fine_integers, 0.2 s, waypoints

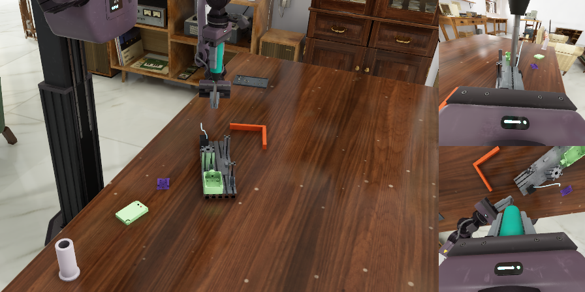R 428 71 296, 0 -1 -100, -9 -100 0, 36. L 424 80 140, 34 -93 -11, -94 -35 0, 2. Base. Camera 901 -1229 873, -27 79 -54, 93 35 4
42820,7125,29597,31335,-1388,15,3602,42413,7972,13967,15634,-10899,13948,187,0,0,0

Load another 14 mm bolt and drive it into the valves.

42815,7164,29558,31376,-1384,64,2623,42673,7904,14079,15580,-10887,13972,0,-16,-17,-1
